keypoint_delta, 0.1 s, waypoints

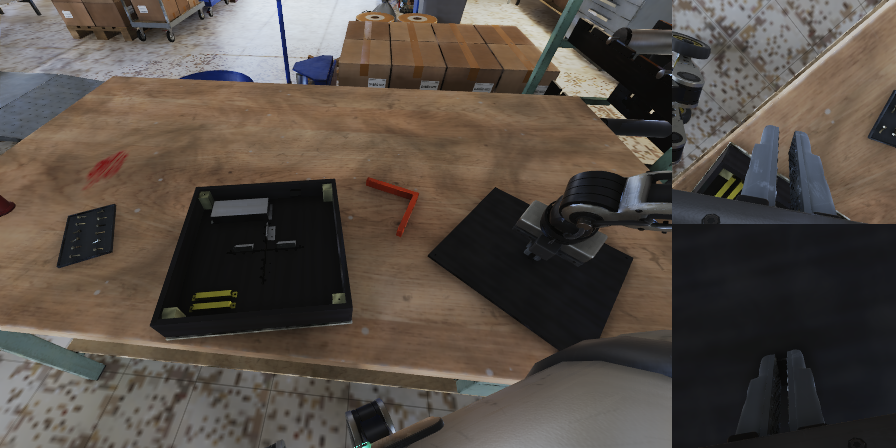R 394 462 317, 25 94 24, 69 0 -72, 8. L -431 276 151, -1 100 -1, -51 0 86, 10. Base. Head -20 50. Camera 1247, 0 77 64, 100 0 0

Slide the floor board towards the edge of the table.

R496502487504500496494500507 L500500500 B500500501 E501500
